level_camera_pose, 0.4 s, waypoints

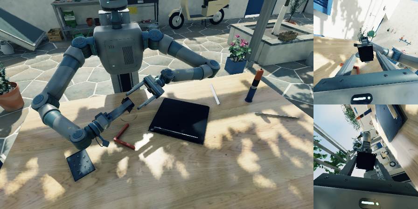R -161 544 642, 69 -10 72, -36 81 46, 68. L -130 538 672, -69 11 -72, -63 -57 52, 80. Base. Camera 743, -2 64 76, 100 3 0
R460636410569490572464581546068 L467634418431511428437443552080 B500500500

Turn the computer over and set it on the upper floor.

R460636410569490572464581546057 L462635413
